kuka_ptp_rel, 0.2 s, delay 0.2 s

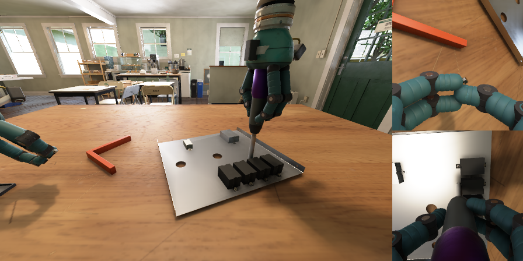R joints 95 55 -63 103 -92 95 48, 487 -133 148, 0 -1 -100, -94 -35 0, 19, tips 0 -18 145, 12 17 146, -12 19 146. L joints 61 99 -67 114 -45 35 -112, 424 282 76, 19 -64 -75, -42 -74 52, 0, tips 0 5 129, 12 -4 130, -12 -3 130. Torso joints 428. Base. Head 0 24. Camera 194 0 236, 91 0 -41, 0 -100 0

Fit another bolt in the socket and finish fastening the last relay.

R: PTP_REL {A1 -0.05, A2 -0.04, A3 -0.04, A4 -0.02, A5 -0.08, A6 -0.05, A7 0.00}
R: GRIP(4.5)
R: SET_thumb({thumb_x 0.0, thumb_y 0.4, thumb_z -1.4})
L: PTP_REL {A1 -1.00, A2 -3.50, A3 2.04, A4 -2.38, A5 3.49, A6 2.24, A7 -4.97}
